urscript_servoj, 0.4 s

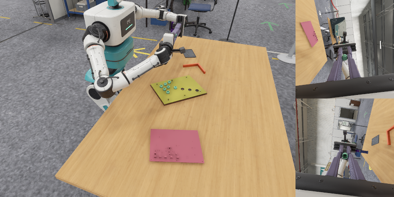R joints 52 50 -48 110 142 -45 26, 430 -9 361, 0 100 0, 0 0 -100, 28. L joints 64 56 -63 110 158 -41 13, 430 19 360, 0 -100 0, 0 0 100, 19. Torso joints 327. Base. Camera 628 -1059 783, -25 72 -64, 95 32 0
servoj([0.9132, 0.8705, -0.8300, 1.9176, 2.4811, -0.7873, 0.4521]) # right
rq_move(200) # right
servoj([1.1180, 0.9859, -1.1081, 1.9215, 2.7594, -0.7196, 0.2333]) # left
rq_move(218) # left
set_torso([0.327])
set_base([0.000, 0.000, 0.0000])

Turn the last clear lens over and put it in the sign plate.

servoj([0.9170, 0.8627, -0.8357, 1.9181, 2.4735, -0.7793, 0.4575]) # right
rq_move(255) # right
rq_move(227) # left
set_base([0.000, 0.000, -0.0002])
